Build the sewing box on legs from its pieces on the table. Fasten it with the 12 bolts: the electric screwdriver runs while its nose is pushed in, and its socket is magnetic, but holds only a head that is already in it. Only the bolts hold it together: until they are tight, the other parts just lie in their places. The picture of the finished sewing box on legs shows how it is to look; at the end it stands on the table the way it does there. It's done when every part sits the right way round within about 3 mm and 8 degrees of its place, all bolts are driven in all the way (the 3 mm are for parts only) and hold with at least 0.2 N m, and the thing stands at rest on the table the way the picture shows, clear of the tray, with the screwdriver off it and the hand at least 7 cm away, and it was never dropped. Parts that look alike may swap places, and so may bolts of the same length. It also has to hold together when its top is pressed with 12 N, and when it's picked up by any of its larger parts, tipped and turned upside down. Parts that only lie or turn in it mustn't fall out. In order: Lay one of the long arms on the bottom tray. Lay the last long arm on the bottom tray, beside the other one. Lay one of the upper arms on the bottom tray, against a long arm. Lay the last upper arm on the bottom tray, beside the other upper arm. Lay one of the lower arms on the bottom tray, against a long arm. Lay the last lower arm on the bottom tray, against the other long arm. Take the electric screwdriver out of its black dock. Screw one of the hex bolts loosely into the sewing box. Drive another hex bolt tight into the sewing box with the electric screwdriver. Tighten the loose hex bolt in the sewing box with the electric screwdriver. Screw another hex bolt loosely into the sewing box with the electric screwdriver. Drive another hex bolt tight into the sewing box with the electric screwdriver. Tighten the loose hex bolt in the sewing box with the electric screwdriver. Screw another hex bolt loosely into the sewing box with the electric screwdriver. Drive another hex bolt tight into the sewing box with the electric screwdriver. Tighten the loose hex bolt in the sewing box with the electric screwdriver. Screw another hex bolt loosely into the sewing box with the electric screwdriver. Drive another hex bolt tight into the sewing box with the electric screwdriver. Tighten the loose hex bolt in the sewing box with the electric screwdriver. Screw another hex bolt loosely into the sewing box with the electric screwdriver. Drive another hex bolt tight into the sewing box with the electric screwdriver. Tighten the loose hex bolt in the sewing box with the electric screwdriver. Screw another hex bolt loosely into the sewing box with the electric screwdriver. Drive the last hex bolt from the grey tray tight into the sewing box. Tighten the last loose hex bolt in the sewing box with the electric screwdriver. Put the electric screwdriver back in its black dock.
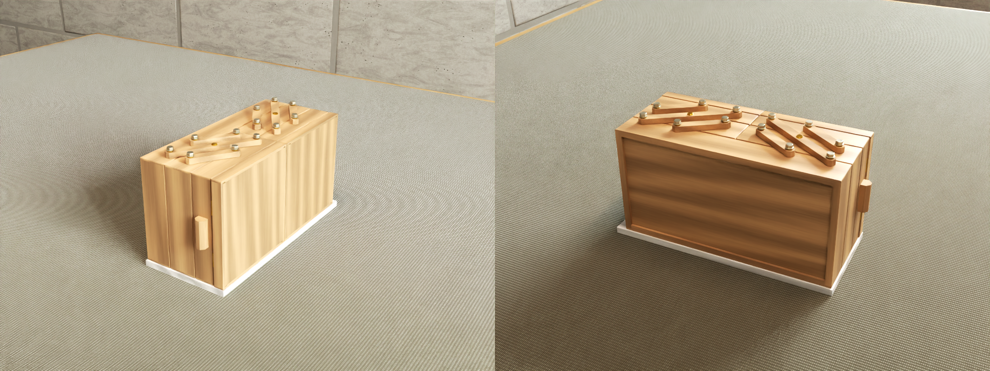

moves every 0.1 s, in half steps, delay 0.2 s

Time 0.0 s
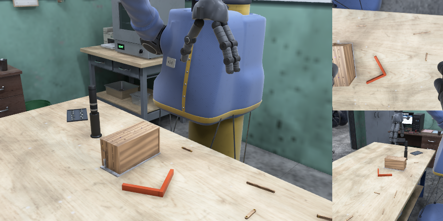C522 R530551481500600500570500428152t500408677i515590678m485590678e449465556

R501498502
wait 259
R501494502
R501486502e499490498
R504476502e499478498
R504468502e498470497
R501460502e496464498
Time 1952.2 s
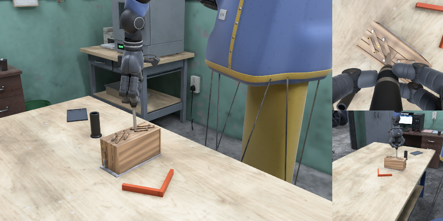C522 R472591504497600506483506402015t500477659i515515658m485513659e438458590

hold
R502504500
hold
hold
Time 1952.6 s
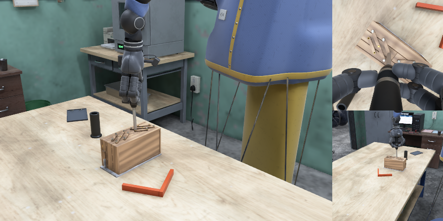C522 R472591504497600506483506402015t500477659i515515658m485513659e438458590

R504506498
hold
R502504500
hold
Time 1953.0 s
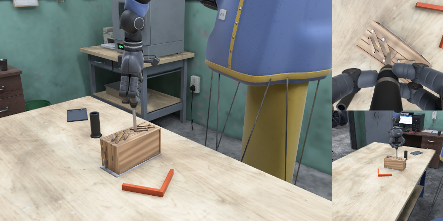C522 R472591504497600506483506402015t500477659i515515658m485513659e438459589

hold
R504504500
hold
hold
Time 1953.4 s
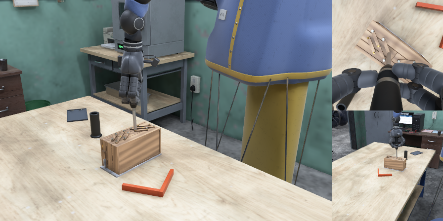C522 R472591504497600506483506402015t500477659i515515658m485513659e438459590

hold
hold
R504506500
hold
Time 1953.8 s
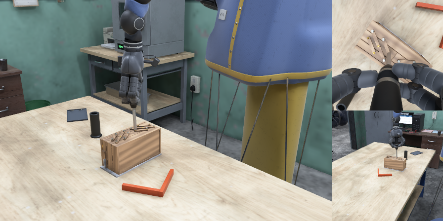C522 R472591504497600506483506402015t500477659i515515658m485513659e438459589

hold
hold
hold
hold
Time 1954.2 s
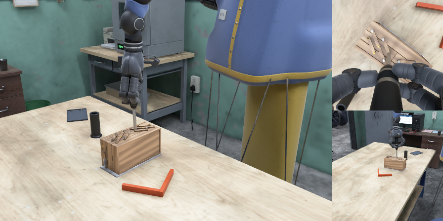C522 R472591504497600506483506402015t500477659i515515658m485513659e438459589

hold
hold
R504506500
hold
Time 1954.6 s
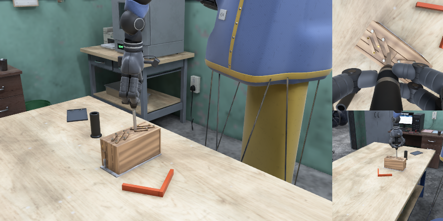C522 R472591504497600506483506402015t500477659i515515658m485513659e438459589

Ri500491496
hold
hold
hold
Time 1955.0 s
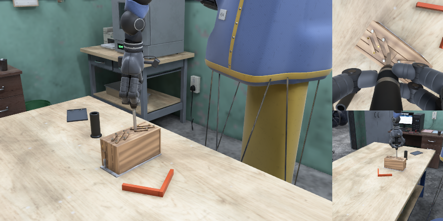C522 R472592504496600506483506402015t500477659i515515658m485513659e438459589

hold
hold
hold
hold
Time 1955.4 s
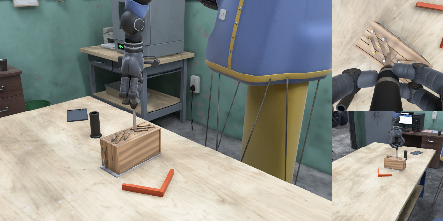C522 R472592504497600506483506402015t500477659i515515658m485513659e438459589

hold
hold
hold
hold
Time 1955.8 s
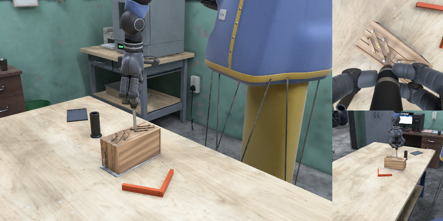C522 R472592504497600506483506402015t500477659i515515658m485513659e438459589

hold
hold
hold
hold
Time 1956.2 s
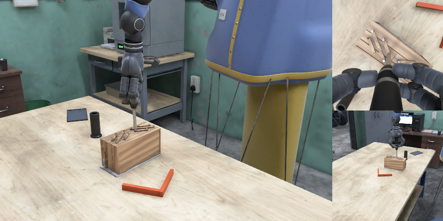C522 R472592504497600506483506402015t500477659i515515658m485513659e438459589

Rm500492497
hold
hold
Rm500492496
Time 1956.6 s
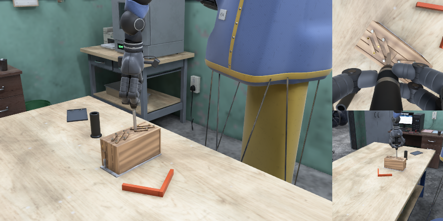C522 R472592504497600506483506402015t500477659i515515658m485513659e438459589

hold
hold
hold
hold
